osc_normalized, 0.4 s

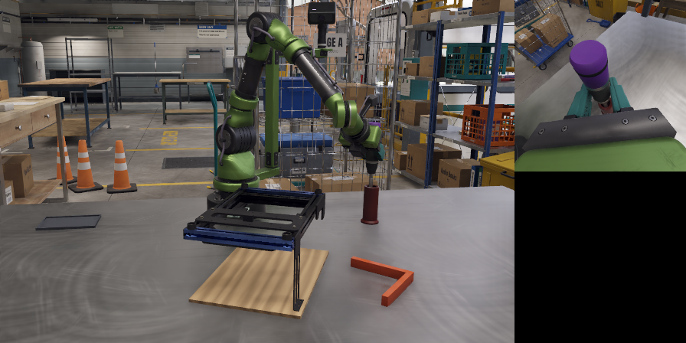R 343 144 188, -3 84 -55, 100 4 2, 35. Camera 859 -1052 431, -58 78 -22, 80 60 0

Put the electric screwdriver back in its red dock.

[0.004, -0.005, -0.213, 0.000, 0.000, 0.000, 0.44]
